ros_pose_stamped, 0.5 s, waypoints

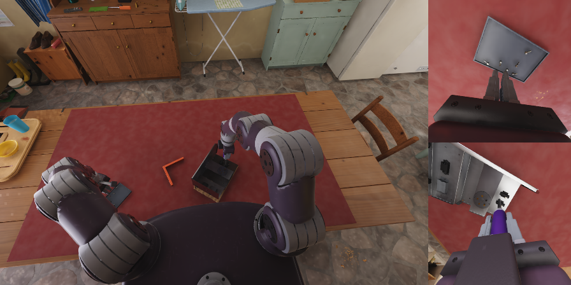R 467 -133 922, 0 0 -100, 100 -1 0, 31. L 389 510 810, 3 6 -100, -92 40 0, 9. Base. Camera 11 -7 1764, 53 -7 -84, -13 -99 0
right_pose: {position: {x: 0.4670, y: -0.1327, z: 0.9219}, orientation: {x: -0.710, y: -0.705, z: 0.001, w: 0.001}}
right_gripper: {position: 0.0306}
left_pose: {position: {x: 0.3892, y: 0.5105, z: 0.8102}, orientation: {x: -0.548, y: 0.836, z: 0.017, w: 0.027}}
left_gripper: {position: 0.0094}
base: {forward: 0.0000, left: 0.0000, turn_left: 0.000}

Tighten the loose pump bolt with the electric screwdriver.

right_pose: {position: {x: 0.4668, y: -0.1347, z: 0.9239}, orientation: {x: -0.701, y: -0.713, z: 0.000, w: 0.000}}
right_gripper: {position: 0.0207}
left_pose: {position: {x: 0.3895, y: 0.5102, z: 0.8101}, orientation: {x: -0.548, y: 0.836, z: 0.018, w: 0.027}}
left_gripper: {position: 0.0097}
base: {forward: 0.0002, left: -0.0005, turn_left: 0.000}
